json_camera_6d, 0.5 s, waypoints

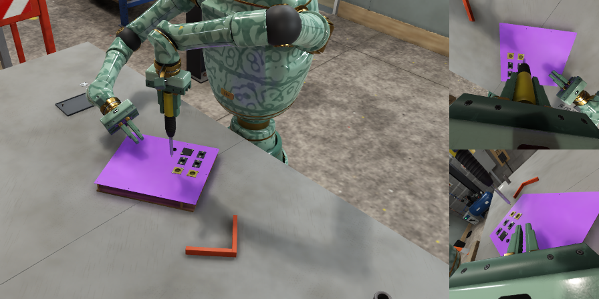R -268 -36 1435, 65 70 -30, -76 61 -22, 8. L -150 -109 1273, -3 78 63, -93 -25 26, 30. Base. Camera 972, 4 -78 -63
{"right": {"position": [-0.268, -0.036, 1.435], "rotation": [-0.033, -0.367, -0.930, -0.759, 0.615, -0.216], "gripper": 0.008}, "left": {"position": [-0.150, -0.109, 1.273], "rotation": [-0.360, 0.574, -0.735, -0.932, -0.251, 0.260], "gripper": 0.030}, "base": [0.000, 0.000, 0.000]}

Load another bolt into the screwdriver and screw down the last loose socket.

{"right": {"position": [-0.328, -0.068, 1.476], "rotation": [-0.444, 0.191, -0.876, -0.690, 0.551, 0.470], "gripper": 0.009}, "left": {"position": [-0.083, -0.095, 1.280], "rotation": [-0.359, 0.578, -0.733, -0.933, -0.248, 0.262], "gripper": 0.020}, "base": [0.000, 0.000, 0.000]}
